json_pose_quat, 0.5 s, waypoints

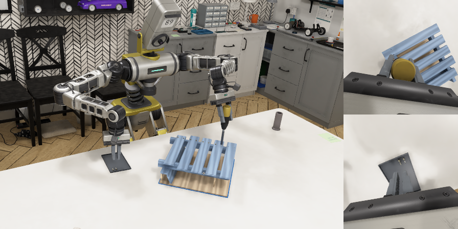R 388 -385 57, -1 1 -100, -35 -94 0, 10. L 590 56 230, 44 0 -90, 0 -100 -1, 36. Base. Camera 1645 -1066 944, -72 55 -42, 58 81 7
{"right": {"position": [0.388, -0.385, 0.057], "rotation": [0.002, -0.984, 0.176, 0.004], "gripper": 0.010}, "left": {"position": [0.590, 0.056, 0.230], "rotation": [0.003, -0.974, 0.001, -0.224], "gripper": 0.036}, "base": [0.000, 0.000, 0.000]}

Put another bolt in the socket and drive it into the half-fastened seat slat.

{"right": {"position": [0.389, -0.385, 0.057]}, "left": {"position": [0.591, 0.055, 0.224], "rotation": [0.002, -0.975, 0.002, -0.222], "gripper": 0.026}}
